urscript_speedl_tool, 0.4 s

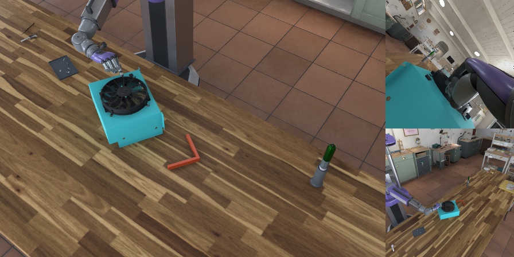R -304 1180 1258, 48 69 -54, 61 -71 -36, 0, tips 21 45 81, 19 56 121, 6 36 86, -9 31 78, -20 32 71. Base. Camera 1344, 0 77 63, 100 0 0

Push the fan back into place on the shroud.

speedl(in_tool([0.001, 0.001, 0.000, 0.00, 0.00, 0.00]), a=5)
rq_move(255)
set_thumb([0.000, 0.000, 0.000])
set_index([0.003, -0.012, -0.007])
set_middle([0.000, 0.000, 0.000])
set_ring([0.000, 0.000, 0.000])
set_little([0.000, 0.000, 0.000])
set_base([0.000, 0.000, 0.000])
